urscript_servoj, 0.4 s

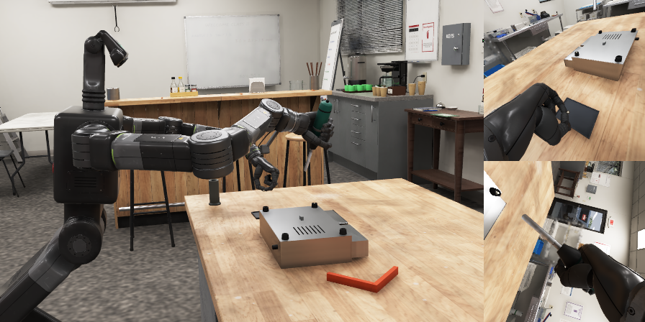R joints 94 36 -78 91 32 -52 -10, 708 -159 1066, 79 -43 -44, 51 86 8, 0, tips 37 65 102, 20 34 73, 6 32 73, -9 28 70, -20 27 69. L joints 84 50 -89 72 123 -50 -26, 582 231 836, -20 -34 -92, -79 61 -5, 0, tips 18 -40 106, 19 -52 108, 7 -44 63, -10 -43 56, -22 -42 51. Torso joints 228. Base. Camera 179 -1571 1303, 17 97 -19, 98 -18 -4
servoj([1.6486, 0.6349, -1.3629, 1.5924, 0.5524, -0.9059, -0.1714]) # right
rq_move(255) # right
set_thumb([0.037, 0.065, 0.102]) # right
set_index([0.020, 0.034, 0.073]) # right
set_middle([0.006, 0.032, 0.073]) # right
set_ring([-0.009, 0.028, 0.070]) # right
set_little([-0.020, 0.027, 0.069]) # right
servoj([1.4709, 0.8764, -1.5517, 1.2527, 2.1477, -0.8753, -0.4460]) # left
rq_move(255) # left
set_thumb([0.018, -0.040, 0.106]) # left
set_index([0.019, -0.052, 0.108]) # left
set_middle([0.007, -0.044, 0.063]) # left
set_ring([-0.010, -0.043, 0.056]) # left
set_little([-0.022, -0.042, 0.051]) # left
set_torso([0.228])
set_base([0.000, 0.000, 0.0000])

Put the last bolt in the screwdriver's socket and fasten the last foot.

servoj([1.5925, 0.4214, -1.2861, 1.5803, 0.3658, -1.1057, 0.1862]) # right
set_thumb([0.034, 0.073, 0.097]) # right
set_index([0.022, 0.044, 0.053]) # right
set_middle([0.005, 0.044, 0.055]) # right
set_ring([-0.010, 0.042, 0.049]) # right
set_little([-0.022, 0.040, 0.047]) # right
servoj([1.5152, 0.9541, -1.6257, 1.3402, 2.0110, -0.7149, -0.1351]) # left
set_thumb([0.021, -0.059, 0.092]) # left
set_index([0.023, -0.035, 0.096]) # left
set_middle([0.007, -0.045, 0.063]) # left
set_ring([-0.010, -0.042, 0.057]) # left
set_base([0.000, 0.000, 0.0003])
